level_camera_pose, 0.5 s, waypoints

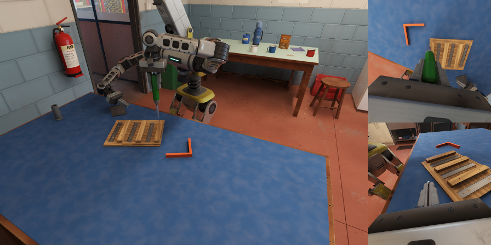R -380 651 1202, 83 37 -42, -39 -15 -91, 2. L -137 389 904, 0 100 -1, -98 1 20, 28. Base. Camera 734, 0 55 84, 100 1 0
R405663550583537458461485409002 L466597476500600499402501520028 B500500500

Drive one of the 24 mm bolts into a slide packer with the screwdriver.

R409660543581505442442500419000 L448598498500600499406500534000 B499500500
